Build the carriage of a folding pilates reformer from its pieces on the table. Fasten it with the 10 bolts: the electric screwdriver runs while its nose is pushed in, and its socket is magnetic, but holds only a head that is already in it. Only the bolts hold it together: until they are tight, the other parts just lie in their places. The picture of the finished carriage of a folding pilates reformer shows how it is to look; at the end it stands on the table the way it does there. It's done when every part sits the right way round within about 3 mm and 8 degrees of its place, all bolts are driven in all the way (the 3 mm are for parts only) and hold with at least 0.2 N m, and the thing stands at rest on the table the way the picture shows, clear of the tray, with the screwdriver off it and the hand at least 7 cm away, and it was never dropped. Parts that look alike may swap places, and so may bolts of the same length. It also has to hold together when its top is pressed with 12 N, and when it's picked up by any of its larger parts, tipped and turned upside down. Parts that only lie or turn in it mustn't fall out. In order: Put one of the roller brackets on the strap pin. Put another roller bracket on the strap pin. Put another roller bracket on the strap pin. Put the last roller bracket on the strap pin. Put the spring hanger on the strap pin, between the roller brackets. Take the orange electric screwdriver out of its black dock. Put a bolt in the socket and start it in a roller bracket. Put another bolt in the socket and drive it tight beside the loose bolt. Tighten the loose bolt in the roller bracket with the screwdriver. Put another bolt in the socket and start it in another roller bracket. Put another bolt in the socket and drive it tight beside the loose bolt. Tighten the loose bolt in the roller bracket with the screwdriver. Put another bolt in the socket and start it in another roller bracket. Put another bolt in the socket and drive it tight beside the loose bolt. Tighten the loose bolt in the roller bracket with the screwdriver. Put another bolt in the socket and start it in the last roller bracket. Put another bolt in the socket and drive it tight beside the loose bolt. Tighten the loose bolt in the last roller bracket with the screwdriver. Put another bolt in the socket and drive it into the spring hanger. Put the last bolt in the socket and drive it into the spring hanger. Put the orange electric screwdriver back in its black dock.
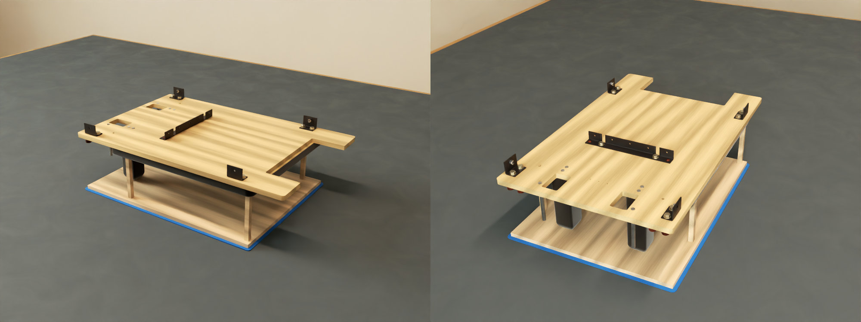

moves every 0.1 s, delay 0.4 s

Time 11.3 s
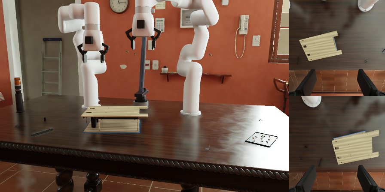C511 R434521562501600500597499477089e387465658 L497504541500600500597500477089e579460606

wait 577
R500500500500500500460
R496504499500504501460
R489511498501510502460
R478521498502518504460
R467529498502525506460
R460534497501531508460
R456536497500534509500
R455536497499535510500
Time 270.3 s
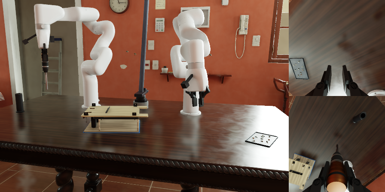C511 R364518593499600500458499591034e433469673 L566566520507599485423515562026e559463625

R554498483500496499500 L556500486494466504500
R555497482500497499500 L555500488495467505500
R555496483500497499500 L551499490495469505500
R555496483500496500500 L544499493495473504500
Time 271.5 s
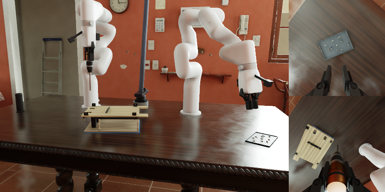C511 R432516571499600502445498584034e433470675 L619566509511597479411500455026e568460602

R535496489
R526496492500498500500
R517498494
R511499497
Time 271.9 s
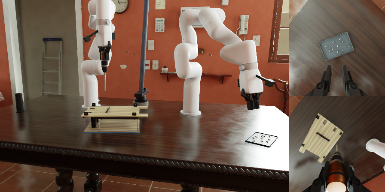C511 R451515565499600502441498581034e432466667 L620566508511597478411500454026e568460602

R505499499
hold
hold
hold
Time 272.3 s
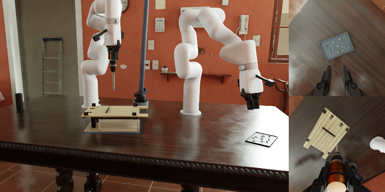C511 R460514562499600502440498580034e431465662 L620566508511597478411500454026e568460602

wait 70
L501501499500496501500
L502503498501490503500
L504505497501481504500
L506507495502473506500
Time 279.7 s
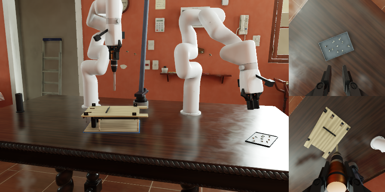C511 R460514562499600502440498580034e431465662 L620566508511597478411500454026e568460602

L507509494502467507500
L509509493502462506500
L508509492502460506500
L509510492503460505500
